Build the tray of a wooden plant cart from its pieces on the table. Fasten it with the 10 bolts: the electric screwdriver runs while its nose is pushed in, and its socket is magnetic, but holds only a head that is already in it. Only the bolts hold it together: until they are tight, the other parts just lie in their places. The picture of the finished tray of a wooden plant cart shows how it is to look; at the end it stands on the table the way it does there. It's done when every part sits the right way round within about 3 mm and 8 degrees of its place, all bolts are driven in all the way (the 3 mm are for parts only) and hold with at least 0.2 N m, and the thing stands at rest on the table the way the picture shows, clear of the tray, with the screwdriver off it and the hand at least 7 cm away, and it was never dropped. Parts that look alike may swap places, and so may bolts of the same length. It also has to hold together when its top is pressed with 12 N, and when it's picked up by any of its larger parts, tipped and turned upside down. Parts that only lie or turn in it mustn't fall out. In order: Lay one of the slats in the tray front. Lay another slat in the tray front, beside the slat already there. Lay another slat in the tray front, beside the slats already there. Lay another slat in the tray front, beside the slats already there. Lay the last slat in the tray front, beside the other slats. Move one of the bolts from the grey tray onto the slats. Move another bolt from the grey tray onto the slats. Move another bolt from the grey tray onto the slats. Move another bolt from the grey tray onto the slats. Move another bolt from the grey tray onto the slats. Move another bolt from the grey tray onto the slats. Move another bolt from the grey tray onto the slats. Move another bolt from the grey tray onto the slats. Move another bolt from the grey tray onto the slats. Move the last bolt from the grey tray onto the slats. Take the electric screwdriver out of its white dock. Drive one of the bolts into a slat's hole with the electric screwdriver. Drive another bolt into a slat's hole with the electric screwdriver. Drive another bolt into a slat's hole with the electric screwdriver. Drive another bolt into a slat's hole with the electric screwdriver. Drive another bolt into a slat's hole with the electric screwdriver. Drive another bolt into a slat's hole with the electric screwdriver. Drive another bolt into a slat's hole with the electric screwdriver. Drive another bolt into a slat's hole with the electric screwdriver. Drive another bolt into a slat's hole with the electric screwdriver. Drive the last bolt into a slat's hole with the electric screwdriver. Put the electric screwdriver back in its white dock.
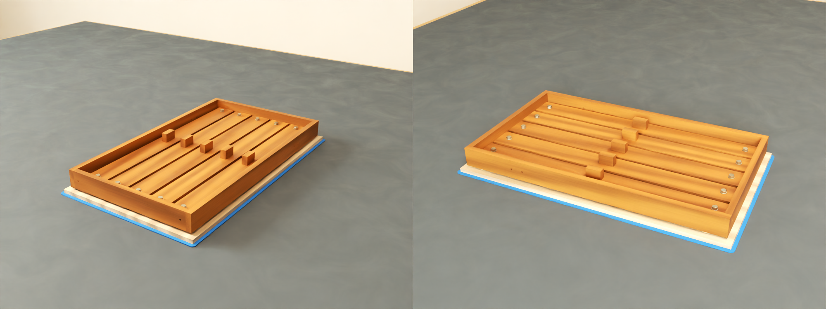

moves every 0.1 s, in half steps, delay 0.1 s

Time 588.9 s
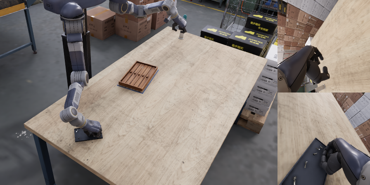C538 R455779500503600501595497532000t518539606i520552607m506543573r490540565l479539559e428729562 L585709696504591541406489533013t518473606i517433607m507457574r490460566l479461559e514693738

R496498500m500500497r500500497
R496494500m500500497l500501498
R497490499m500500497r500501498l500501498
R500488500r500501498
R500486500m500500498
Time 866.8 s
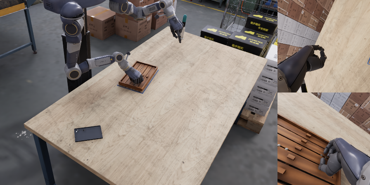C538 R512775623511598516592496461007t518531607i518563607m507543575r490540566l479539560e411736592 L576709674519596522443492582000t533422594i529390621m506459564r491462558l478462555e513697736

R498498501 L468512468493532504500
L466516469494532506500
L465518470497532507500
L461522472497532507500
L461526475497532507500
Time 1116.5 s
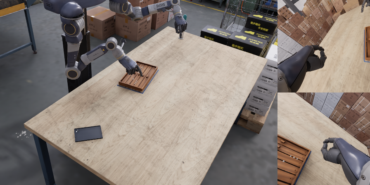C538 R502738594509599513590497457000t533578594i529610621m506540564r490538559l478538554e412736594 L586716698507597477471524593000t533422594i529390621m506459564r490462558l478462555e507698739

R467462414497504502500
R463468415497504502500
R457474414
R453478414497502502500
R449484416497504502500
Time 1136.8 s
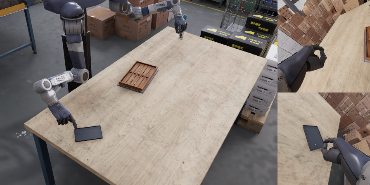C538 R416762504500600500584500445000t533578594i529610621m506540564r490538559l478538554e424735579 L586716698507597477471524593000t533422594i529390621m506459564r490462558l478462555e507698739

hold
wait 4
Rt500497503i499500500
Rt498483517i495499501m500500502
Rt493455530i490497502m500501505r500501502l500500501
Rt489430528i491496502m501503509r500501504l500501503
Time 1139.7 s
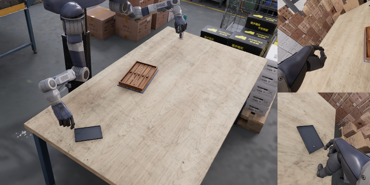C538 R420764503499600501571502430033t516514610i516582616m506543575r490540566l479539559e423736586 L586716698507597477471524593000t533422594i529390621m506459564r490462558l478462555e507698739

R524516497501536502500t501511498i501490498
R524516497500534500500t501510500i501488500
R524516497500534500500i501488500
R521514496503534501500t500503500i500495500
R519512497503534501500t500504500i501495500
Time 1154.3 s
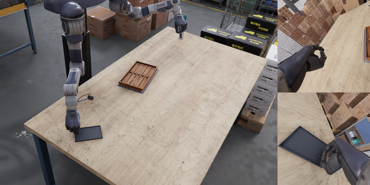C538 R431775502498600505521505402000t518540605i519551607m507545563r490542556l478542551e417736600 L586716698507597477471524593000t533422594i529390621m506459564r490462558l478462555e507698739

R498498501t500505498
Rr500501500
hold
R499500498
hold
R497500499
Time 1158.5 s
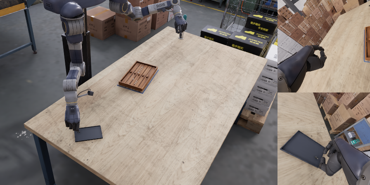C538 R432768502498600505521505402004t518533607i518561608m507544574r490540566l479539560e418736598 L586716698507597477471524593000t533422594i529390621m506459564r490462558l478462555e507698739

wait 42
R497500499500498500500
R497500499500492500500
R500502500499484498500
R500506500499478498500
R498508501500472500500
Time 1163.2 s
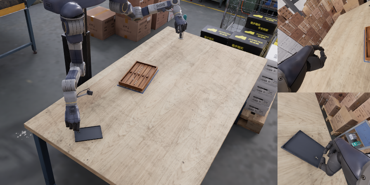C538 R432768502498600505527505404004t518533607i518561608m507544574r490540566l479539560e418736598 L586716698507597477471524593000t533422594i529390621m506459564r490462558l478462555e507698739

R501508502502466499500
R501508502500464500500
R501508502500468500500
R500506500500474500500
R498504501502482499500
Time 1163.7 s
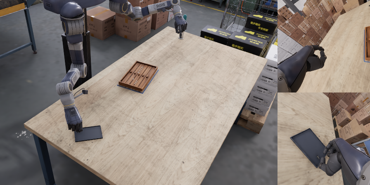C538 R432770503497600504554505416004t518533607i518561608m507544574r490540566l479539560e420737595 L586716698507597477471524593000t533422594i529390621m506459564r490462558l478462555e507698739

R498502501501490497500
R500502500499496498500
R497500499500498500500
hold
R497500499
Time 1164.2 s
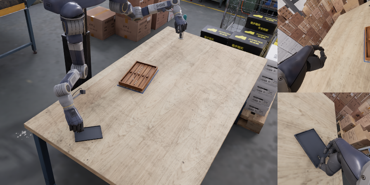C538 R433771503497600504562505422004t518533607i518561608m507544574r490540566l479539560e421736593 L586716698507597477471524593000t533422594i529390621m506459564r490462558l478462555e507698739

hold
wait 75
R498502501
R498514501500502500500
R498524501500504500500
R498528501500504500500
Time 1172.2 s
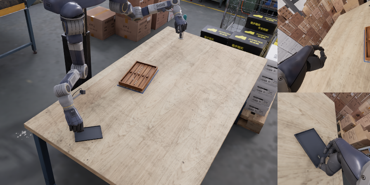C538 R433772503497600504562505421004t518533607i518561608m507544574r490540566l479539560e421736593 L586716698507597477471524593000t533422594i529390621m506459564r490462558l478462555e507698739

R499528498
R497522499
R498516501
R498510501
R498506501
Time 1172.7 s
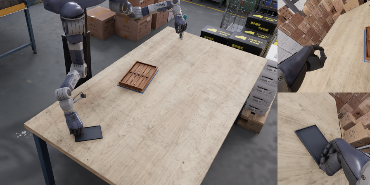C538 R433779503497600504560505420004t518533607i518561608m507544574r490540566l479539560e420737595 L586716698507597477471524593000t533422594i529390621m506459564r490462558l478462555e507698739

R497504499
hold
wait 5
Rt500505500i500496501
hold
Ri501496501
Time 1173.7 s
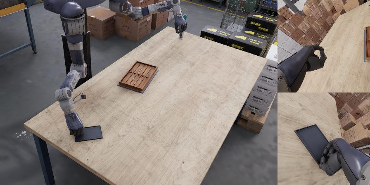C538 R433779503497600504560505420001t518535607i518559608m507544574r490540566l479539560e420737595 L586716698507597477471524593000t533422594i529390621m506459564r490462558l478462555e507698739

Ri501495500
Rt500501500i501495500
Rt500496500i500495500
Rt500501498i500498499l500500499
Rt500504497i500496498m500500497r500500497l500500497
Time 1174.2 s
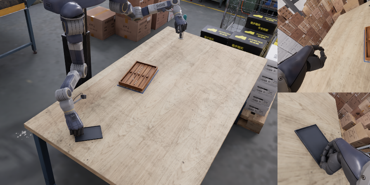C538 R433779503497600504560505420000t518537607i519552607m507544574r490540566l479539560e420737595 L586716698507597477471524593000t533422594i529390621m506459564r490462558l478462555e507698739

Rt501507497i501496498
Rm500500497r500500497l501500497
Rm500500497r500500497l501501498
Rm500500497l501501498
Rm500500497r500500497l500500498
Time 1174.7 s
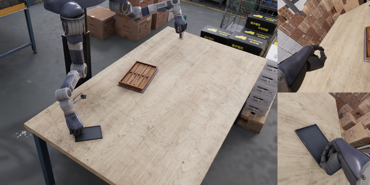C538 R433779503497600504560505420000t518538606i520551607m507544570r490540562l479540556e420736595 L586716698507597477471524593000t533422594i529390621m506459564r490462558l478462555e507698739

Rm500500497r500500497l500500498
Rm500500497l500500498
Rm500500497r500501497l500501498
R500500500m500500497l500501498
R500496500
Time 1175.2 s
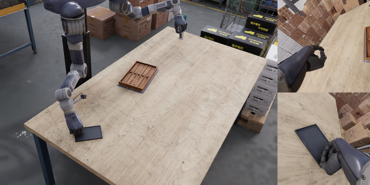C538 R433779503497600504560505420000t518538606i520551607m507544565r490541558l479540553e420737595 L586716698507597477471524593000t533422594i529390621m506459564r490462558l478462555e507698739

R497492499m500501498r500501499l500501499
R497490499t500506497i500496498
R497488499i500496498r500501499
R499488498r500501499
R497500499
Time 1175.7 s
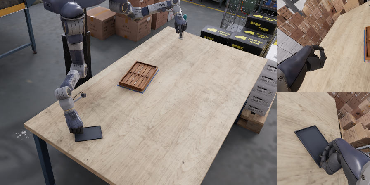C538 R433777503497600504560505420000t518540606i519550607m507545563r490542556l478542551e420737595 L586716698507597477471524593000t533422594i529390621m506459564r490462558l478462555e507698739

R498506501t501505498
hold
Rr499501500
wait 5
Rt500502499i500500499m500500502r500499502l500500501
Rt500497500i499506500m500499504r500499504l501499503
Rt500494501i499510501m500499510r500498505l501498505
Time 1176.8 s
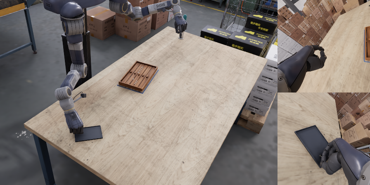C538 R433777503497600504560505420000t518540606i519551607m507545563r490543557l478542551e420737595 L586716698507597477471524593000t533422594i529390621m506459564r490462558l478462555e507698739

Rt500494501m500499506
hold
Rt500498500m499500502r500500502l500500502
Rm499500504
Rr500500502l500500502
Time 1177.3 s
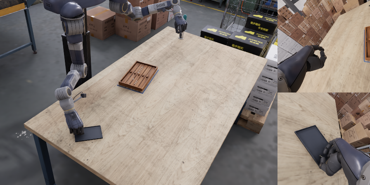C538 R433777503497600504560505420003t518534607i518560608m506543572r490541562l479540557e420737595 L586716698507597477471524593000t533422594i529390621m506459564r490462558l478462555e507698739

Rr500500502l500500502
Rr500500502
hold
Rr500499501l500499501
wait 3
R497496499
R497484499
R497474499
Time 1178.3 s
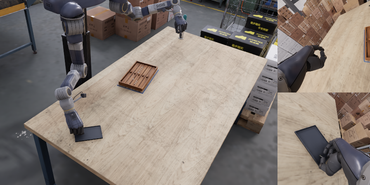C538 R433777503497600504560505420004t518533606i518561608m506543574r490540566l478539560e420737595 L586716698507597477471524593000t533422594i529390621m506459564r490462558l478462555e507698739

R498468501
R498466501
R497470499
R497480499
R497490499
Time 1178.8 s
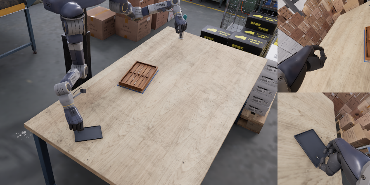C538 R433769503497600504560505420004t518533606i518561608m506543574r490540566l478539560e421736593 L586716698507597477471524593000t533422594i529390621m506459564r490462558l478462555e507698739

hold
hold
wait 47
R500500500500498500500
R500502500500492500500
R498506501500486500500
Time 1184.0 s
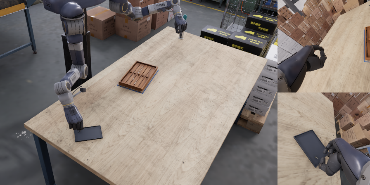C538 R433768503497600504561505421004t518533606i518561608m506543574r490540566l478539560e421736592 L586716698507597477471524593000t533422594i529390621m506459564r490462558l478462555e507698739

R498510501500482500500
R499510503500480500500
R499510503500480500500
R499508503500482500500
R498506501500488500500
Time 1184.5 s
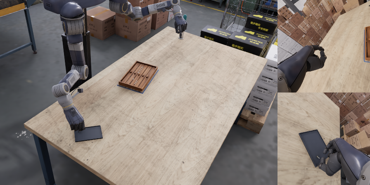C538 R433770503496600503573506432004t518533606i518561608m506543574r490540566l478539560e422736590 L586716698507597477471524593000t533422594i529390621m506459564r490462558l478462555e507698739

R498504501500494500500
R498500501
hold
hold
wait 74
R497508499
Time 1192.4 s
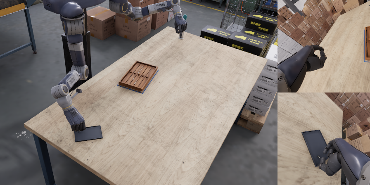C538 R433771504495600503577506436004t518533606i518561608m506543574r490540566l478539560e423736589 L586716698507597477471524593000t533422594i529390621m506459564r490462558l478462555e507698739

R498520501
R498528501502502499500
R498528501501504497500
R498524501
R498518501
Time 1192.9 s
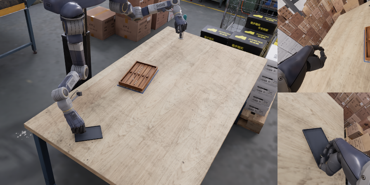C538 R433777504496600504576505435004t518533606i518561608m506543574r490540566l478539560e422736590 L586716698507597477471524593000t533422594i529390621m506459564r490462558l478462555e507698739

R497512499
R497510499
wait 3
Ri499500501
hold
Ri499501501
hold
Rt500504500i500496501
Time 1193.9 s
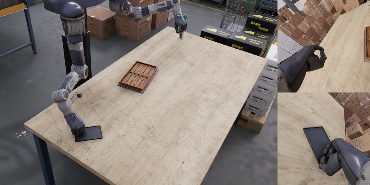C538 R433779504497600503576505435003t518533607i518560608m506543574r490540566l478539560e422736591 L586716698507597477471524593000t533422594i529390621m506459564r490462558l478462555e507698739

Rt500505500
Ri501495500
R496504500501500502500i501495500
Rt500501500i501495500
Rt500501500i500496500
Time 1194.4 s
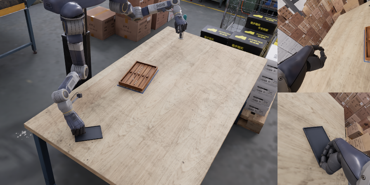C538 R433779504496600503576505435000t518538607i519554608m506543574r490540566l478539560e422736591 L586716698507597477471524593000t533422594i529390621m506459564r490462558l478462555e507698739

Rt500503500i500497500
Rt500504500
Rt500501498i500499499m500500499
Rt501503497i501496498m500500497r500501498l501501498
Rt501505496i501495497r500500497
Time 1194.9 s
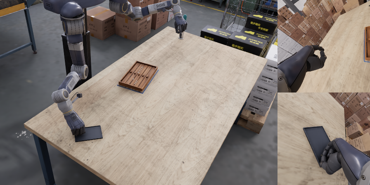C538 R433779504496600503576505435000t517539607i519552608m506543574r490540566l478539560e422736591 L586716698507597477471524593000t533422594i529390621m506459564r490462558l478462555e507698739

Rm500500497l501501497
Rm500500497r500500497
Rm500500497r500500497l500500498
Rm500500497l500500498
Rt500505498m500500497r500501497l500500498
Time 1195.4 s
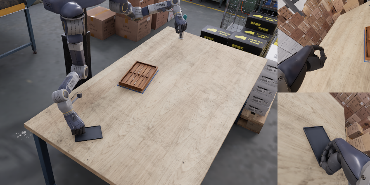C538 R433779504496600504576505435000t518539606i519552607m506543569r490541561l479540556e422736591 L586716698507597477471524593000t533422594i529390621m506459564r490462558l478462555e507698739

Rt500503499i500497499m500500497l500501498
R497498499r500501498l500501498
R497494499m500501499r500501499
R497490499t500504498
R497488499i501497498
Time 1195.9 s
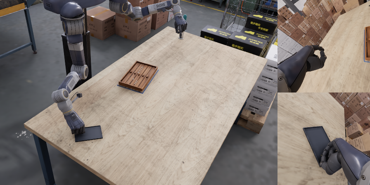C538 R433778504496600504576505435000t518539606i519552608m506544566r490542558l478541553e422736591 L586716698507597477471524593000t533422594i529390621m506459564r490462558l478462555e507698739

R500488500
R500488500t500504498i501496498
R498490501t500505498
R497490499t500506497i501495497m500500499r500501499l500501499
Rm500500498r500501498
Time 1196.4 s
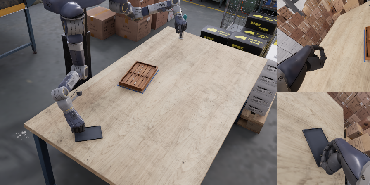C538 R433775504496600504576505435000t518539606i520552608m506544566r490542558l478541553e422736591 L586716698507597477471524593000t533422594i529390621m506459564r490462558l478462555e507698739

Rl500501498
Rm500501498
hold
hold
Rr500500499
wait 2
Ri500494496
hold
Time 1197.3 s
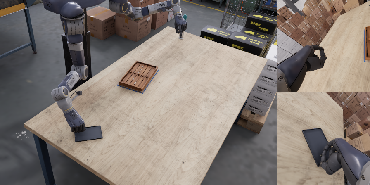C538 R433775504496600504576505435000t518539606i521552608m506545563r490543556l478542551e422736590 L586716698507597477471524593000t533422594i529390621m506459564r490462558l478462555e507698739

hold
hold
hold
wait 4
R498496501t501504498i501495497
R498484501
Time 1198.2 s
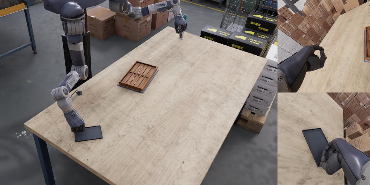C538 R433775504496600504576505435000t517539606i520552608m506545563r490543556l478542551e422736590 L586716698507597477471524593000t533422594i529390621m506459564r490462558l478462555e507698739

R500474500
R504470500i500496497m500499501r500500501
R512472500t501503499l501499501
R523480502
R534488505501498497500m500500501r500500501
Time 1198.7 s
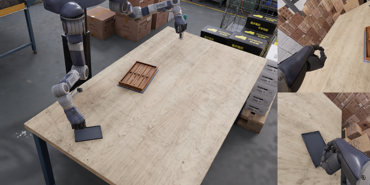C538 R434769504496600504576505435000t518539606i520552608m506545564r490543556l478542551e423736589 L586716698507597477471524593000t533422594i529390621m506459564r490462558l478462555e507698739

R548492508501496497500t500503499l500500501
R560492509m500500502r500500501
R573492515501496497500
R583490523502496496500
R589490529502496496500
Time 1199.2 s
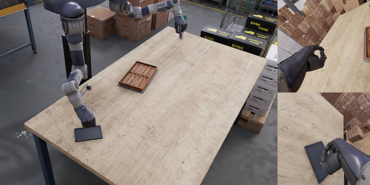C538 R450766506497600504578504437000t518539606i520552608m506544565r490543558l478541552e422736591 L586716698507597477471524593000t533422594i529390621m506459564r490462558l478462555e507698739

R592490534502496496500
R589492540501494497500r500499501l501500501
R587492547501494497500
R583492552501496494500
R579494557501496494500
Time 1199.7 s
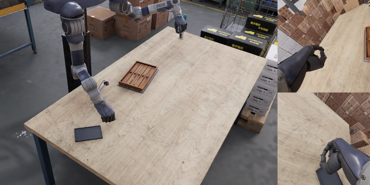C538 R475764517499600505581504441000t518539606i520552608m506544566r490542559l479541553e421736592 L586716698507597477471524593000t533422594i529390621m506459564r490462558l478462555e507698739

R577494562502494496500
R573494567502494496500
R568494570502494496500
R563496576502496496500t500502499
R559498581502496496500
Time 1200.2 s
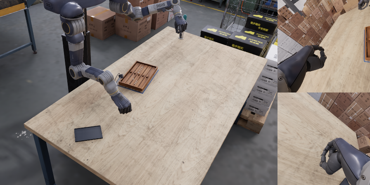C538 R496762534502600507584502445000t518539606i520552608m506544566r490542559l479541553e420737593 L586716698507597477471524593000t533422594i529390621m506459564r490462558l478462555e507698739

R553500584502494496500
R547500586504494495500
R542500589504494495500
R536502593502494496500
R529502595502494496500
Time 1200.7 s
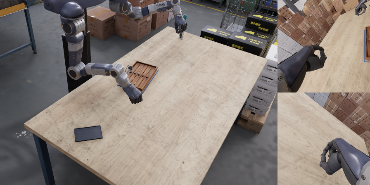C538 R511762558505599510586500449000t518539606i520552608m506544566r490542559l479541553e418737594 L586716698507597477471524593000t533422594i529390621m506459564r490462558l478462555e507698739

R523502597502494496500
R517504598502496496500
R513506599502496496500
R505506598503494498500
R498504598503494498500
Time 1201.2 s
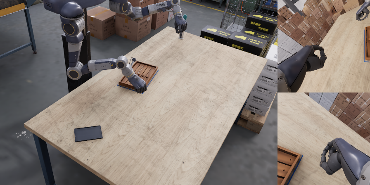C538 R518763585508599512588498453000t518539606i520552608m506544566r490542559l479541553e416737593 L586716698507597477471524593000t533422594i529390621m506459564r490462558l478462555e507698739

R491504598502494496500
R485508600502494496500
R481510597503496498500
R477510590503496498500
R476508582503496498500
